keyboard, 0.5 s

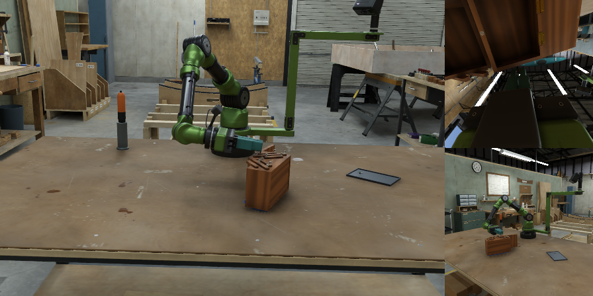R 112 330 1253, 99 12 -8, 9 0 100, 6. Camera 473, 1 26 97, 100 -3 0

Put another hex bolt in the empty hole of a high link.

> a1 r1 x6
